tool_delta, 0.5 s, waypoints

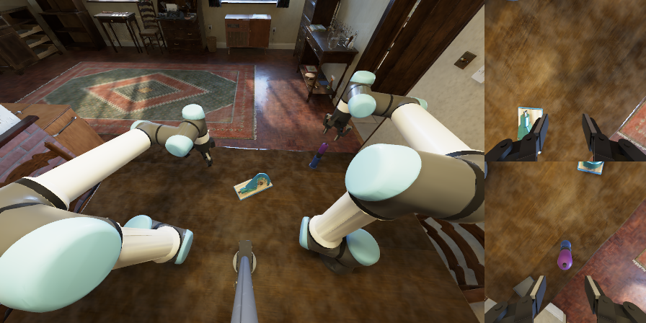R 464 572 628, 1 100 0, -59 1 81, 56. L -178 636 505, 0 100 1, -51 -1 86, 50. Camera 857, 0 79 61, 100 0 0

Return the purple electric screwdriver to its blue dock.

done
